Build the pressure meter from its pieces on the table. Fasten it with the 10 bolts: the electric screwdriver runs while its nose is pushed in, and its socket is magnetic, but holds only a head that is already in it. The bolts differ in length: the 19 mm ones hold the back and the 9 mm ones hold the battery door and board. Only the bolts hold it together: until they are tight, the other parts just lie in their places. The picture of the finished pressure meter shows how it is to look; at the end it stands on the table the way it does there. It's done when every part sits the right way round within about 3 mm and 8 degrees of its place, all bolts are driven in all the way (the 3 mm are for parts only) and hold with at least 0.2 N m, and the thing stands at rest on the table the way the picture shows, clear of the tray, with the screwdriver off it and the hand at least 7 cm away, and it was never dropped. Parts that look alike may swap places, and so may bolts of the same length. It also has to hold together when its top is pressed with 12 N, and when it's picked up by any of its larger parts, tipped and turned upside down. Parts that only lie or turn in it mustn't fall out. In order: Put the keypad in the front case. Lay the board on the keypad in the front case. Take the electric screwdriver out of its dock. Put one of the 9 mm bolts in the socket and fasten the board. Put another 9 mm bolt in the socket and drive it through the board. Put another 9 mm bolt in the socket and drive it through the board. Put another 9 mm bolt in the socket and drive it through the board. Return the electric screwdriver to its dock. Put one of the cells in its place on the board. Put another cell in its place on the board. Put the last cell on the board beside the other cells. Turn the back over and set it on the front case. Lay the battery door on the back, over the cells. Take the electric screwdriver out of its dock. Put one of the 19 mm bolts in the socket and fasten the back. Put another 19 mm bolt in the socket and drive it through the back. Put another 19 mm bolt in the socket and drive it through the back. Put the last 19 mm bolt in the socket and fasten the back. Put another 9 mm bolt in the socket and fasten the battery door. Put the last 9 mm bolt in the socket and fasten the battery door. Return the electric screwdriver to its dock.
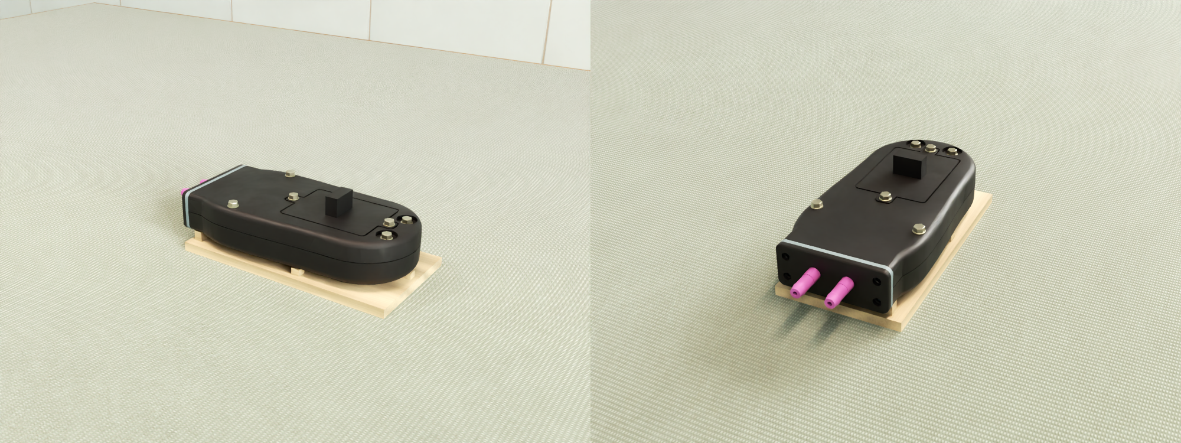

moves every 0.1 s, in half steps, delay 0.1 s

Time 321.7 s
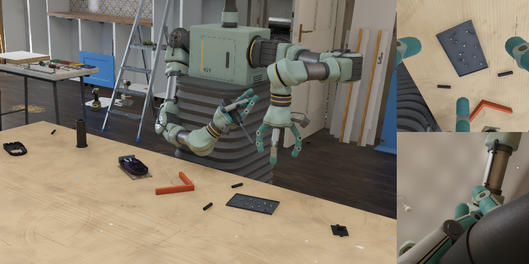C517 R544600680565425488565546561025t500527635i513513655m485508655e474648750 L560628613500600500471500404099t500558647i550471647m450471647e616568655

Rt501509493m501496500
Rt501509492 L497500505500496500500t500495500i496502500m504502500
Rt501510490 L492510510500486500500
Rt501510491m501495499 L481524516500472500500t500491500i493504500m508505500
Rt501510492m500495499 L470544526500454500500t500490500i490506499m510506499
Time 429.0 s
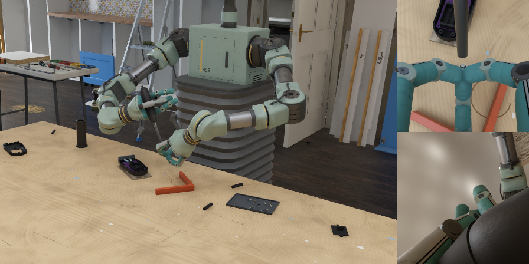C517 R477603676588457479533523592027t500526635i514514656m484508656e417618759 L476650664447563556541462583000t500508632i506496632m494497631e575599648

Rt503509492i497495499m502495499
Rt503509493i497494499
Rt503509493i499495499
Rt503509492i499495499
Rt503510491i500495499
Rt503510491i499494499
Rt503509492i501495499m500496499
Rt503510492i501496499
Rt503509492i501496499
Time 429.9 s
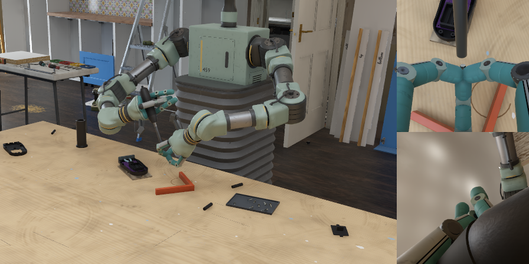C517 R477603676588457479533523592023t500525636i512512656m486507655e417618759 L476650664447563556541462583000t500508632i506496632m494497631e575599648

Rt503509492i502496499
Rt503510491i502496498m500496499
Rt503509492
Rt503509493i504497498m499497500
Rt503509493i504498499
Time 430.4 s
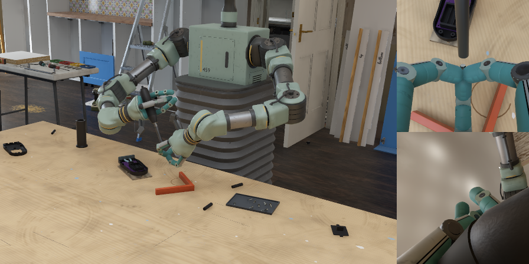C517 R477603676588457479533523592022t500527635i512511654m487507654e417618759 L476650664447563556541462583000t500508632i506496632m494497631e575599648

Rt503509492i507500500
Rt503510491i502498500
Rt503509491
Rt503509492i499497501
Rt503509492
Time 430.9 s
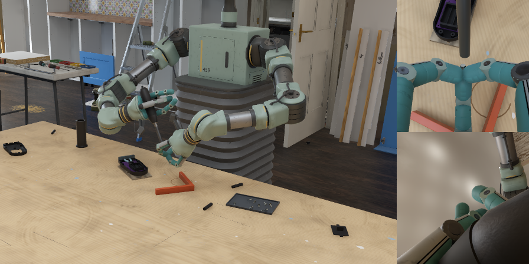C517 R477603676588457479533523592026t500528634i514512654m486508655e417618759 L476650664447563556541462583000t500508632i506496632m494497631e575599648

Rt503508493
Rt503508493i499497500
Rt503508493
Rt503508493i501499501
Rt503508493
Rt503508493i500498500
Rt503508493i497496499m500496500
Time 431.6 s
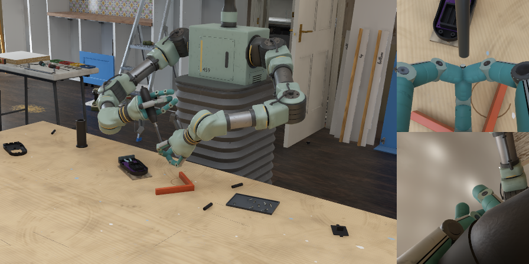C517 R477603676588457479533523592026t500527634i514513655m484508656e417618759 L476650664447563556541462583000t500508632i506496632m494497631e575599648

Rt503508493
Rt503508493i497496499m499496500
Rt503508493i496496499
Rt503508493
Rt503508493i496495499
Rt503508493
Rt503508493i498496500
Rt503508493m501496499
Rt503508493
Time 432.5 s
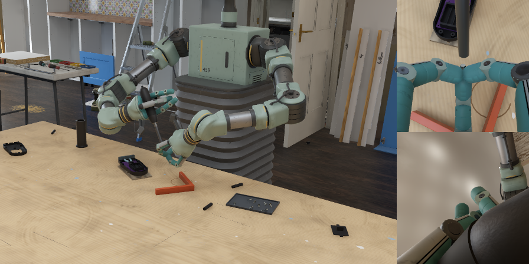C517 R477603676588457479533523592027t500527634i514514656m484508656e417618759 L476650664447563556541462583000t500508632i506496632m494497631e575599648

Rt503508493i495494498
Rt503508493i493492497
Rt503508493i495493498m500497500
Rt503508493i500496499
R502496502t503508493i502497500
R506496499501500504500t503508493
R509496494504500507500t503508493m501497499
R513496491506502509500t503508493i501496500
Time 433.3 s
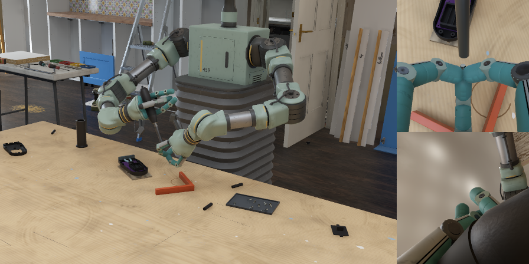C517 R477603676588458478533523592025t500527634i511512655m484509656e417618759 L476650664447563556541462583000t500508632i506496632m494497631e575599648

R514496489508502509500t503508493m501496499
R514496489508502509500t503508493i501497500
R515496491508500509500t503508493
R515496491506500509500t503508493
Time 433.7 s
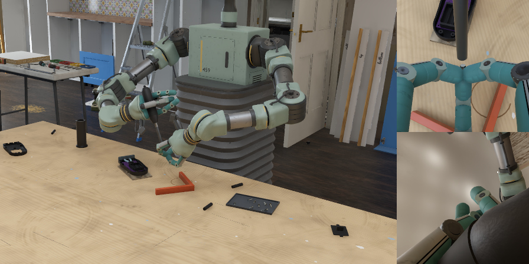C517 R479603674590463476533520592025t500527634i513512655m485508655e416616758 L476650664447563556541462583000t500508632i506496632m494497631e575599648

R515496491506502509500t503508493
R515498491506502509500t503508493
R515498491506502509500t503508493
R513498491508502509500t503508493m500496500
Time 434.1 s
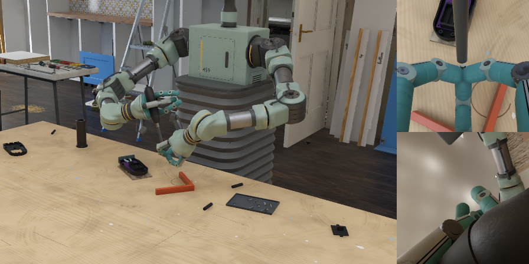C517 R481603672591467475533518593025t500527634i513512655m485508655e416615757 L476650664447563556541462583000t500508632i506496632m494497631e575599648

R515496491508502509500t503508493
R513496491508500509500t503508493
R515496491506500509500t503508493m500495499
R515496491506500509500t503508493m499496500
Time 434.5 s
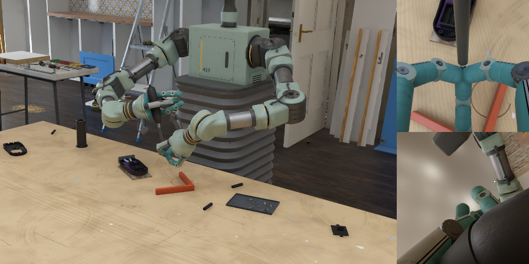C517 R483603670592471473533516593026t500527634i513512655m484509656e416613755 L476650664447563556541462583000t500508632i506496632m494497631e575599648

R513498491505502507500t503508493m500495499
R509498494t503508493
Rt503508493m500496499
R502500502t503508493m501495499
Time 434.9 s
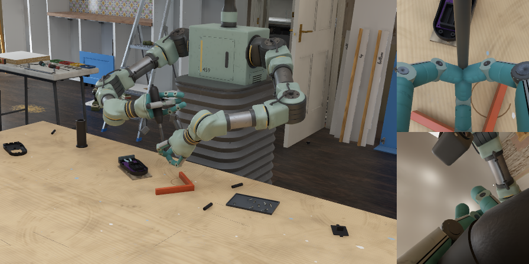C517 R485604669592474472533515593026t500527634i513512655m485508655e416612754 L476650664447563556541462583000t500508632i506496632m494497631e575599648

R502500502500500502500t503508493
R502502502t503508493
Rt503508493
R501500504t503508493m500496500
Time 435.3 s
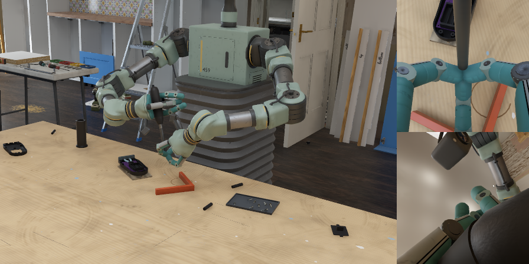C517 R485604668592474472533515593025t500527634i513512655m485507655e416612754 L476650664447563556541462583000t500508632i506496632m494497631e575599648

R501500504t503508493i499497500
R499500504t503508493
R499500504t503508493m499497500
R499500504t503508493m499497500
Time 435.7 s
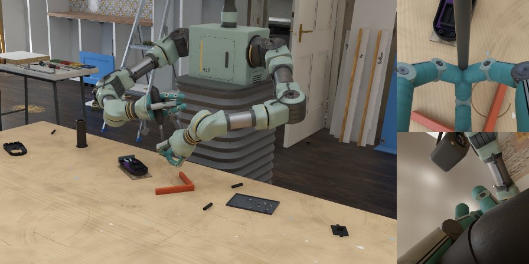C517 R485605669592475472533515593028t500527635i514514656m483509656e416612754 L476650664447563556541462583000t500508632i506496632m494497631e575599648

R496500509498500498500t503508493i499496500
R483500520490500490500t503508493m502495499
R471500530482500483500t503509493i500496500
R463502538475500476500t503509493e515540515
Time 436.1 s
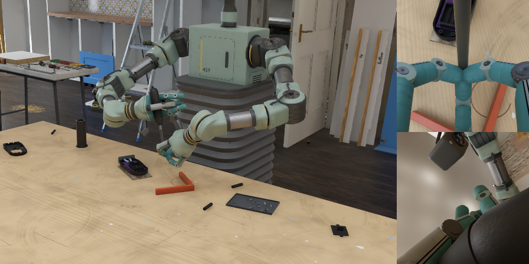C517 R483605670592472472533516593030t500527635i515514656m482509657e416615756 L476650664447563556541461583000t500508632i506496632m494497631e574599648

R461502538473500475500t503509492m501496499
R465504538475500474500t503510491i497494499m501496499
R468504535475500476500t503510491m502495498
R472504532477500478500t503510492i497493499m503495498
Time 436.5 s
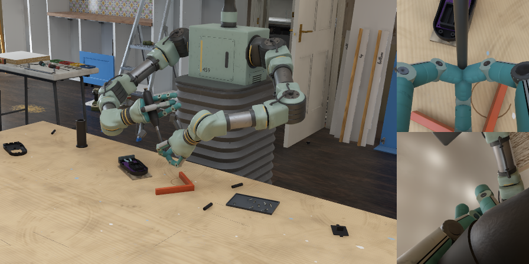C517 R477606675587456477536523590028t500526636i515515656m484508656e419621759 L476650664447563556541461583000t500508632i506496632m494497631e574599648

R476504525482500483500t503509492i499494499
R485498517t503509492m503495498
R494494509t503510491m503495498
Rt503509492i497493498
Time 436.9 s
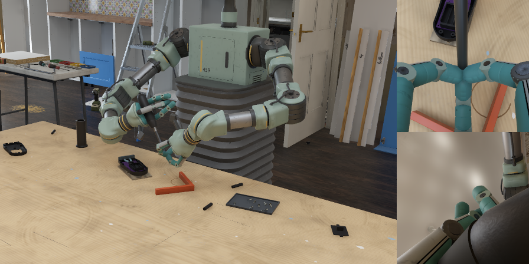C517 R474606679582447481538528588023t500527635i514513656m488506654e421624759 L476650664447563556541461583000t500508632i506496632m494497631e574599648

Rt503509493
R502494502t503508493m500497500
R502496502t503509492i499494499m499498501
Rt503510491i501495500
